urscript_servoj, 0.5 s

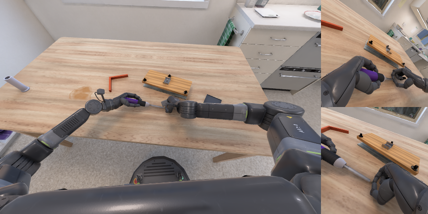R joints 63 41 -91 116 17 -61 104, 451 -61 -3, 5 38 -92, 100 -9 2, 0, tips 18 38 106, 19 51 108, 7 44 66, -10 42 59, -22 41 54. L joints 30 49 -46 99 103 -30 30, 465 98 52, -18 -92 -34, -97 11 19, 23, tips 15 -27 124, 23 -65 125, 6 -65 125, -10 -43 56, -22 -42 51. Torso joints 247. Base. Head -3 53. Camera 106 -4 561, 53 -4 -84, -6 -100 1
servoj([1.0935, 0.7236, -1.5869, 2.0270, 0.3043, -1.0621, 1.8144]) # right
rq_move(255) # right
set_thumb([0.018, 0.038, 0.106]) # right
set_index([0.019, 0.051, 0.108]) # right
set_middle([0.007, 0.044, 0.066]) # right
set_ring([-0.010, 0.042, 0.059]) # right
set_little([-0.022, 0.041, 0.054]) # right
servoj([0.5249, 0.8519, -0.7981, 1.7360, 1.7925, -0.5167, 0.5184]) # left
rq_move(193) # left
set_thumb([0.015, -0.027, 0.124]) # left
set_index([0.023, -0.065, 0.125]) # left
set_middle([0.006, -0.065, 0.125]) # left
set_ring([-0.010, -0.043, 0.056]) # left
set_little([-0.022, -0.042, 0.051]) # left
set_torso([0.247])
set_base([0.000, 0.000, 0.0000])
set_head([-0.0590, 0.9224])

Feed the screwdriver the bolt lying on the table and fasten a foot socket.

servoj([1.0918, 0.7023, -1.5834, 2.0171, 0.3037, -1.0736, 1.8156]) # right
set_thumb([0.017, 0.041, 0.105]) # right
set_index([0.020, 0.049, 0.107]) # right
set_middle([0.007, 0.044, 0.065]) # right
set_ring([-0.010, 0.042, 0.058]) # right
set_little([-0.022, 0.041, 0.053]) # right
servoj([0.5253, 0.8527, -0.7979, 1.7370, 1.7928, -0.5167, 0.5193]) # left
rq_move(232) # left
set_thumb([0.018, -0.048, 0.117]) # left
set_index([0.022, -0.055, 0.122]) # left
set_middle([0.007, -0.056, 0.121]) # left
set_ring([-0.010, -0.042, 0.056]) # left
set_base([0.000, 0.000, -0.0002])
